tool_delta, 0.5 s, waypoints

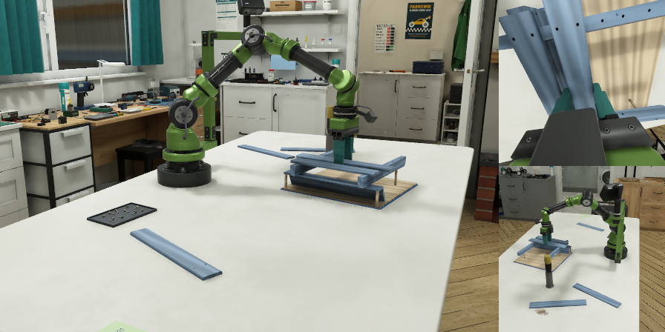R 271 332 1424, 0 100 0, 60 0 80, 43. Camera 430, 0 24 97, 100 0 0

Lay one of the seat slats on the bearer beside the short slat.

R500500498495500500477
